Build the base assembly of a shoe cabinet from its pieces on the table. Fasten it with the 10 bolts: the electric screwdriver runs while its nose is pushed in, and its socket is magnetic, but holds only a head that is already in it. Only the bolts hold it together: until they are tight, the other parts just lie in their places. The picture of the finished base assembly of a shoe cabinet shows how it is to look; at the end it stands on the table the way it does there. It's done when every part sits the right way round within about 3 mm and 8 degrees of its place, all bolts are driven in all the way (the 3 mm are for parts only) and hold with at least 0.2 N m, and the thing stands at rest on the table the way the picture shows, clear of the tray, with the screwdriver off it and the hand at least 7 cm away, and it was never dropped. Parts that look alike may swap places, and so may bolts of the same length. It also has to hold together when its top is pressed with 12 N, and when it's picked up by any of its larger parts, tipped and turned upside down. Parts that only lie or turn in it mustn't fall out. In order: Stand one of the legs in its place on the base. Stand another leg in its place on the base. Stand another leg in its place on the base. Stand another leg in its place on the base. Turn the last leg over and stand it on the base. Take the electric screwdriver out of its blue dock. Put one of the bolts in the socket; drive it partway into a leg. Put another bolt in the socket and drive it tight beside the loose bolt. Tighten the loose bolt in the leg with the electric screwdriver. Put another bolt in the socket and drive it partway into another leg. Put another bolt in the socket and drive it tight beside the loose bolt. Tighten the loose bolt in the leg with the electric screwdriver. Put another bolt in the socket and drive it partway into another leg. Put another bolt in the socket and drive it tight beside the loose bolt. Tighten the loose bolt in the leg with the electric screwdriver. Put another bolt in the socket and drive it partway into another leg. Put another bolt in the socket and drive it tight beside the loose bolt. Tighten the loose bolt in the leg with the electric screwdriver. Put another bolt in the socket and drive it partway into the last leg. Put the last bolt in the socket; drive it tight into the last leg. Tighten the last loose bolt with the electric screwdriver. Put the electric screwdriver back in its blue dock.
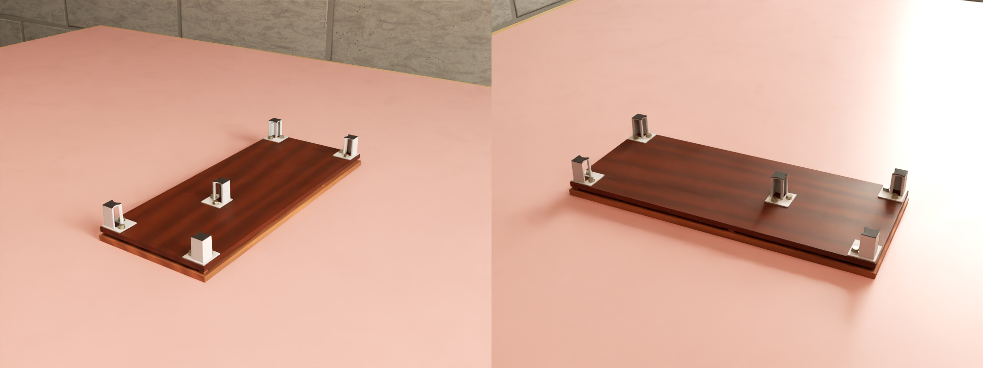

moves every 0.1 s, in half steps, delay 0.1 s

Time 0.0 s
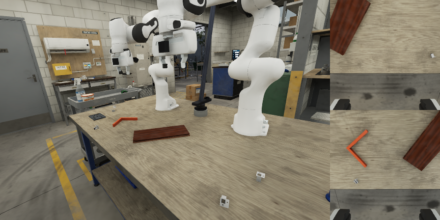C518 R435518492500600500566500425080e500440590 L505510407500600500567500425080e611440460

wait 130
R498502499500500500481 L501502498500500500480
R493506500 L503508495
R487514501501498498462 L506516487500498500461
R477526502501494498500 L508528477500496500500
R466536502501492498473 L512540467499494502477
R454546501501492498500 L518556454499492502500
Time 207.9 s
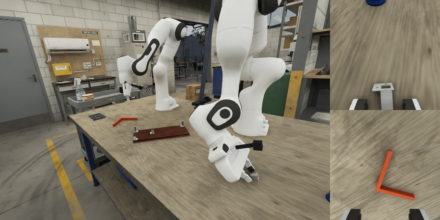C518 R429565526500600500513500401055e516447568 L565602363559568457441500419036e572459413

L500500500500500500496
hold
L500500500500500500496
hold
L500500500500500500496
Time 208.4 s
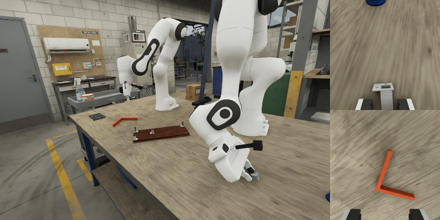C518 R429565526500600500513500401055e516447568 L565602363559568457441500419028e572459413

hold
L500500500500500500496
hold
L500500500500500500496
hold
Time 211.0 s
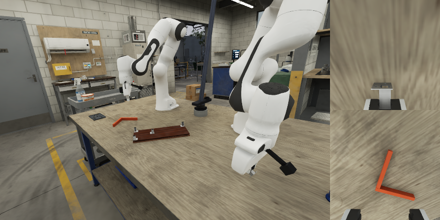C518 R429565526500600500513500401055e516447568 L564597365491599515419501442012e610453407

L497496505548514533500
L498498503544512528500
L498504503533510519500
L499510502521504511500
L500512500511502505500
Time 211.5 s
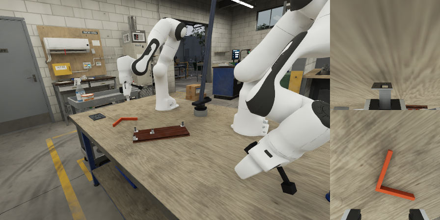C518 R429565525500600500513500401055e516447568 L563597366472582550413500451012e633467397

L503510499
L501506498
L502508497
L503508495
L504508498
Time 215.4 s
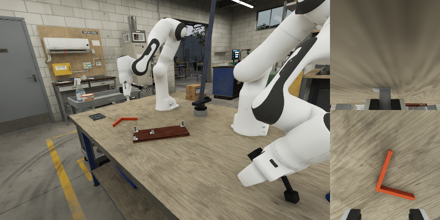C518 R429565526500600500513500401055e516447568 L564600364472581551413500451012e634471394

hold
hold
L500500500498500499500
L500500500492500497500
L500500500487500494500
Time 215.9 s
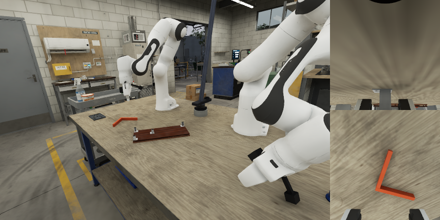C518 R429565526500600500513500401055e516447568 L565601364472582550413500451030e633470395

L499502502477500488500
L501504503469500482500
L501504503458502477500
L499504502453502474500
L496500502454502475500
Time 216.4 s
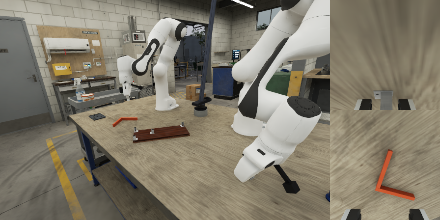C518 R429565526500600500513500401055e517447568 L565602364485595527412500452030e624462398

L499500502461500479500
L499500502471500486500
L499500502480500490500
L500498500490502493500
L500500500
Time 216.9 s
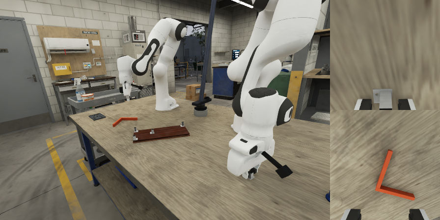C518 R429565526500600500513500401055e517447568 L564601365499600500412499452030e602455405

hold
L500500500500500500500
hold
L500500500
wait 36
L500500500500500500495
hold
L500500500500500500495
hold
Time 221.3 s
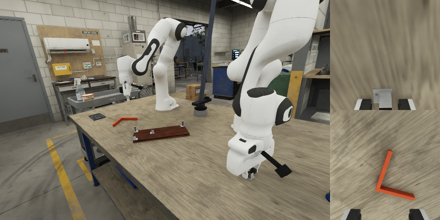C518 R429565526500600500513500401055e516447568 L564602364499600500412500452030e602455405

L500500500500500500495
hold
L500500500500500500495
hold
L500500500500500500495
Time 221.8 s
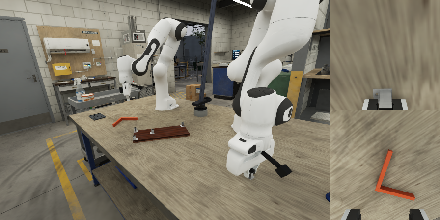C518 R429565526500600500513500401055e516447568 L564602364499600500412500452015e602455405

hold
L500500500500500500496
hold
L500498500
L500492500
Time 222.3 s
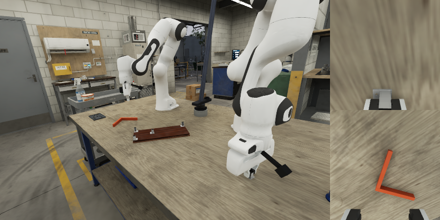C518 R429565526500600500513500401055e516447568 L564601364499600500412499452012e602455405

L499484502500498500500
L493476510500496500500
L489472521500492500500
L478468538500484500500
L470470554500478500500
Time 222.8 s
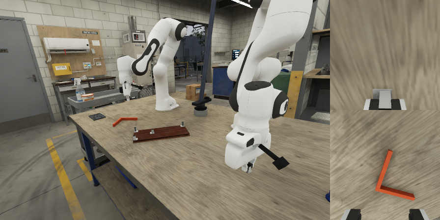C518 R429565526500600500513500401055e516447568 L562595369499600500416499446012e602450412

L459478571500472500500
L452488581500466500500
L446492587501464498500
L441492583501464498500
L436492585502464501500
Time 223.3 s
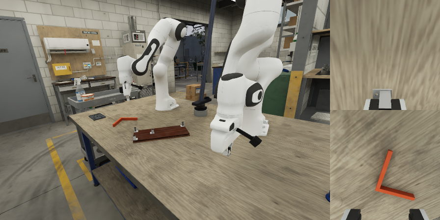C518 R429565525500600500513500401055e516447568 L550591387500600499434499425012e596446423

L436492585502464501500
L439492587500464500500
L441492588500466500500
L447492589500466500500
L453494591502466501500
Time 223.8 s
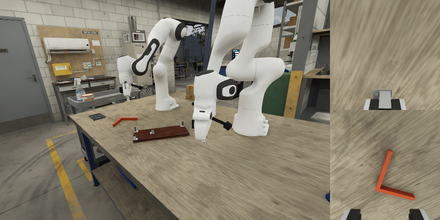C518 R429565526500600500513500401055e516447568 L533589412500600499466499406012e588443436

L460494595502466501500
L465494599500466500500
L471494600500466500500
L475496598502466501500
L482502586502470501500
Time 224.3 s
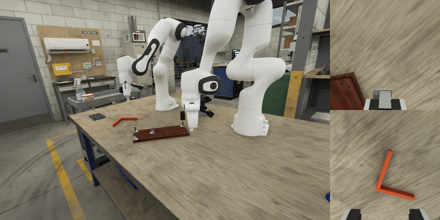C518 R429565526500600500513500401055e516447568 L524587435500600499495499400012e585443444

L488508571502476501500
L492512549503484499500
L491514532503490499500
L495516516502494501500
L498514506
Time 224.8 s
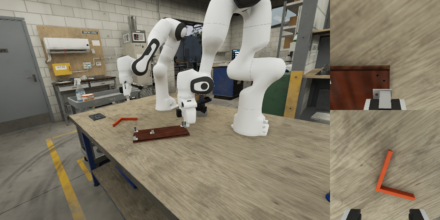C518 R429565526500600500513500401055e517447568 L521589450500600500514500401012e581444444

L500508500
hold
hold
hold
L500500500
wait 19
L499502502
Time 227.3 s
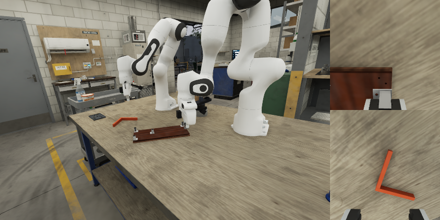C518 R429565526500600500513500401055e516447568 L521591450499600500514500401012e579445443

L498508503
L498516503
L499522502
L500526500501500498500
L504528498499500497500
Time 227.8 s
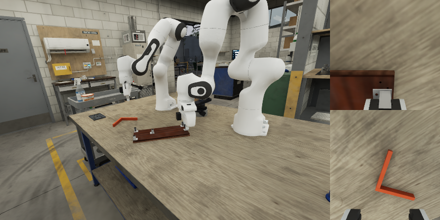C518 R429565526500600500513500401055e517447568 L521595451500600500514500401012e574448439

L505524496
L502514497
hold
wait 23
L503498499
L503496499499500502500
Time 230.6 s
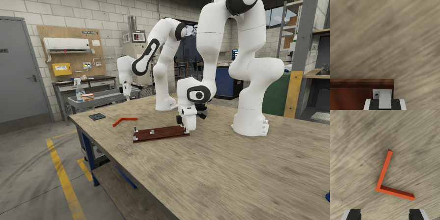C518 R429565526500600500513500401055e516447568 L522598450501600500514500401012e570449438

hold
hold
hold
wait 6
L500502500
L501504498502500501500
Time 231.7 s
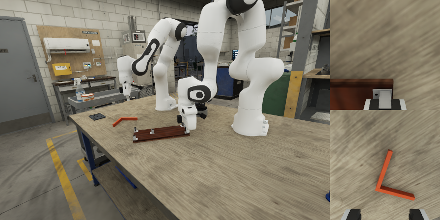C518 R429565526500600500513500401055e516447568 L522597450500600500514500401012e571449439

L501504498
hold
L500502500
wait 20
L500502500500500500514
hold
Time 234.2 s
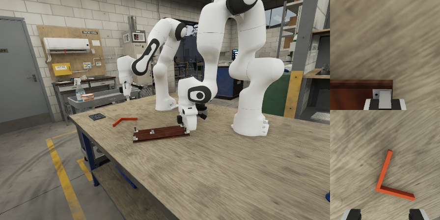C518 R429565526500600500513500401055e516447568 L522598450499600500514500401012e570449438

hold
hold
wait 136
R494500501500500500495 L500498500
R484500502500498500500 L500490500
R468500505498496499495 L500478500500500500504
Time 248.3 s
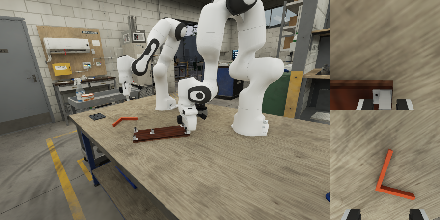C518 R427565526500600500514501401050e515447567 L522597450499600500514500401026e571449438

R448502507498492499495e439482491 L498466496
R434504510500490500500 L499460490500496500512
R424504510500488500495 L500456478502494501500
R418504513500488500495 L501456469499492502509
R408506517499486502500e388486523 L502456453499486502500
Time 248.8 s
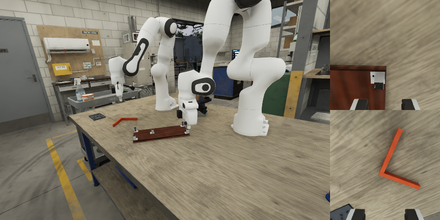C518 R410565528501600500523500403040e495443565 L522587446498600500517501401047e584443446

R400508519499484502495 L504454436499480502508
R394512524499482502500 L501452417498476503500
R392514530499482502495e354514603 L498454403498472503500
R395518537499482502500 L501458398498472503500
R398526539499482502495 L510462399498472503500
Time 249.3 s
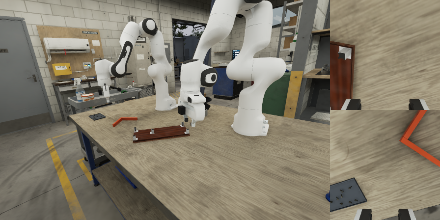C518 R383568535501600500539500408030e459444585 L523576424495600499537501407055e594440457

R402530544499480502500 L520462403497472505500
R407536547500480500495e421546549 L528462406496474502500
R413542553500478500500 L540466409496476502500
R417546554499478502495 L549472410496476502500
R429546554499480502500 L558474411498476503500
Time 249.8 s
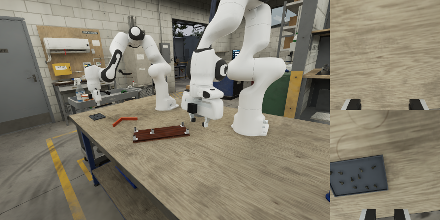C518 R359578548501600500556499417015e438457600 L531567399493600495558500418055e598440460

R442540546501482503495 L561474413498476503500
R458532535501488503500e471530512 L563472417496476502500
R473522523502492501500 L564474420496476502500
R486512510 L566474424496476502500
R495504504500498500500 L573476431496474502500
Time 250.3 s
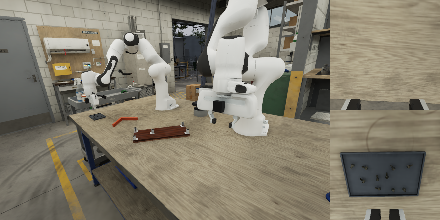C518 R349586556501600500564500423010e430465604 L548560378491599492574501433055e601440461

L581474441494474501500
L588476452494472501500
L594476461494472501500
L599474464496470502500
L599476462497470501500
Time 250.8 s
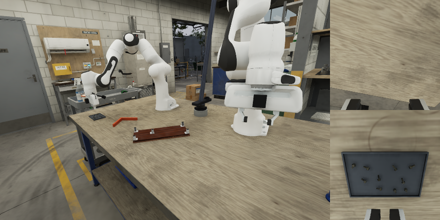C518 R349586556501600500565499424010e430465604 L569554366491599486587501451055e604440465

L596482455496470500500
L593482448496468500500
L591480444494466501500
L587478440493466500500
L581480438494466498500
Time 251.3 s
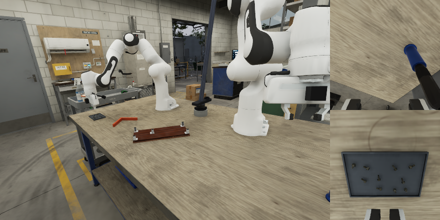C518 R349586556501600500565500424010e430465604 L597548352495598480598501481055e604440463

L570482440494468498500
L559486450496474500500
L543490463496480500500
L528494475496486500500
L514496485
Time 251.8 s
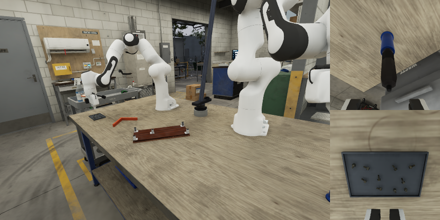C518 R349586556501600500565500424010e430465604 L611544341500597476600501503055e604439455

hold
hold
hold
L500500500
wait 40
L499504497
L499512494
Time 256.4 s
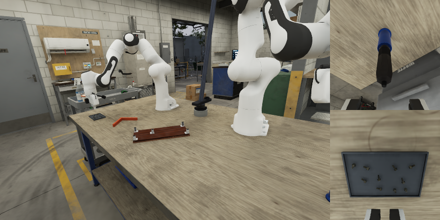C518 R349586556501600500565500424010e430465604 L611544340500597475600500503055e604439454

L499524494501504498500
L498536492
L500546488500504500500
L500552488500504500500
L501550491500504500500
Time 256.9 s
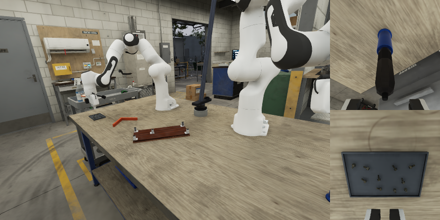C518 R349586556501600500565500424010e430465604 L611553338500597476600500500055e606440444

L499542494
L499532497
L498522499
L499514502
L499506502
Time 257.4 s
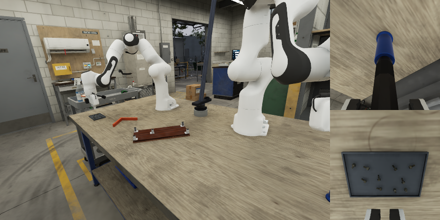C518 R349586556501600500565500424010e430465604 L611561337500597476600500499055e607441437

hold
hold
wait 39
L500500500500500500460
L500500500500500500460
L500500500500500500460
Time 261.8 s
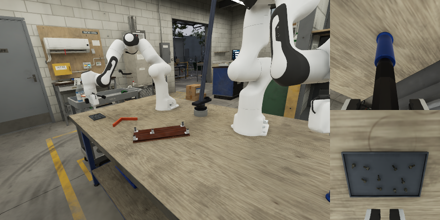C518 R349586556501600500565500424010e430465604 L611562337500597476600500499044e607441436

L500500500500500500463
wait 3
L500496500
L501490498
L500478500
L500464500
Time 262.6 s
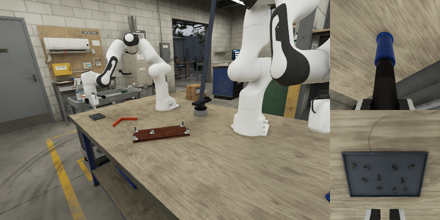C518 R349586556501600500565500424010e430465604 L611561337500597476600500499028e607441438

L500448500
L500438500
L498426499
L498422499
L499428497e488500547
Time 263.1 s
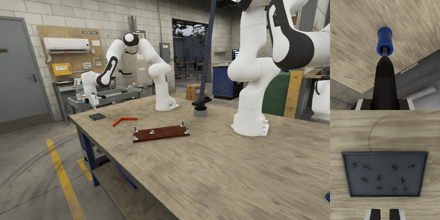C518 R349586556501600500565499424010e430465604 L611546337500597476600500499028e605439451

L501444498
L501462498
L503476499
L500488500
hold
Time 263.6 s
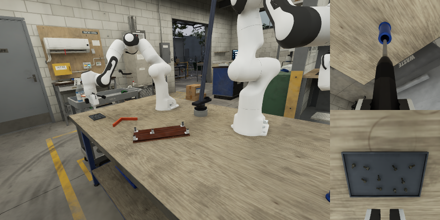C518 R349586556501600500565500424010e430465604 L611535336500597476600500499028e604439456

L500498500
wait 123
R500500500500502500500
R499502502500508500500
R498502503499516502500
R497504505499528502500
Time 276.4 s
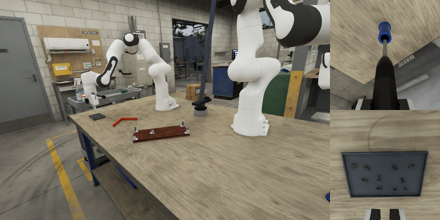C518 R349586556501600500562500421010e430465604 L611535336500597476600500499028e604439456

R496506507500540500500
R496508507501552498500
R495508508500560500500e498498482
R493508510502564501500
R493508510502564501500e496504500
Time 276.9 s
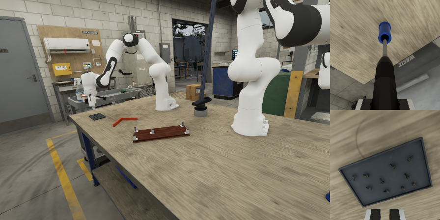C518 R347588558500600500522500402010e430465601 L611535336500597476600500499028e604439456

R492510512500564500500
R492512512500564500500e492512512
R491510511500564500500
R493510515500566500500e494510513 L500498500
R492508512500564500500
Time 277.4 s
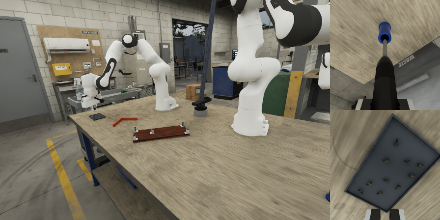C518 R345590561500600500462500407010e428467603 L611535336500597476600500499028e604439456

R494510513500564500500e493510510
R492508509499564502500
R491512513500566500500
R493510510500564500500
R495514511500562500500
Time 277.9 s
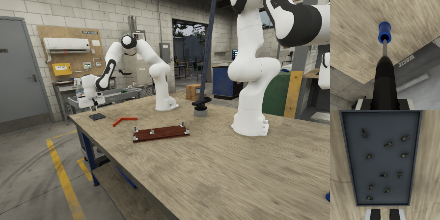C518 R343592564500600500420500441010e427469603 L611535336500597476600500499028e604439456

R495516508502554501500
R494522506500542500500
R497524505500530500500
R497524508500520500500
R498518499
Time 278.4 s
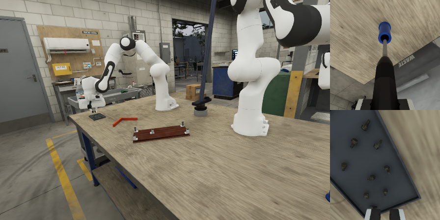C518 R342598567501600500401501484010e424472601 L611535336500597476600500499028e604439456

R500514500500502500500
R501508498
R500502500
hold
hold
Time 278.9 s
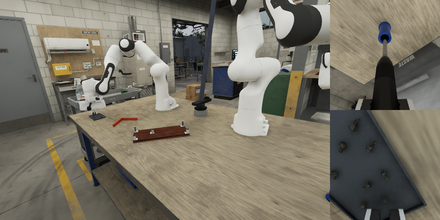C518 R342600566501600500401501486010e423473600 L611535336500597476600500499028e604439456

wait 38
R500504500500498500500
R501512503499494502500
R500518504499492502500
R500514504
hold
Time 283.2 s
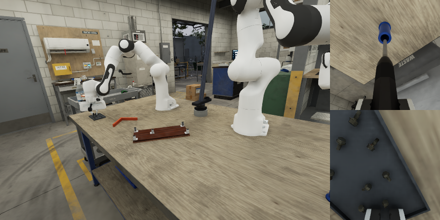C518 R342603567500600500402500482010e422474601 L611535336500597476600500499028e604439456

hold
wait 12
Re499504509
hold
hold
hold
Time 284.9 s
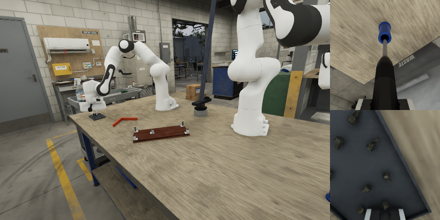C518 R342603567500600500402500482010e422475602 L611535336500597476600500499028e604439456

hold
hold
hold
hold
hold
R500502500
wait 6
R500498500
Re502502508
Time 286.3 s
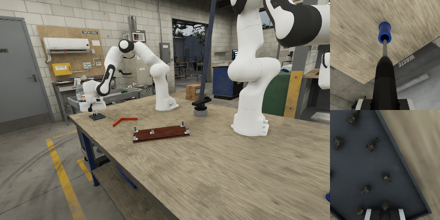C518 R342603567500600500402500482010e422475602 L611535336500597476600500499028e604439456

R500496500500498500500
hold
hold
hold
hold
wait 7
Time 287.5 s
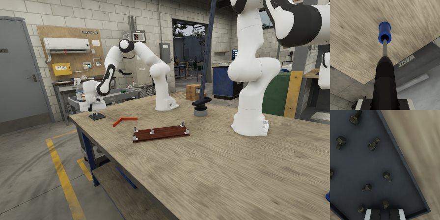C518 R342603567500600500402500481010e422475603 L611535336500597476600500499028e604439456

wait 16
R501500498e499504509
R500500496
R500500496
hold
hold
hold
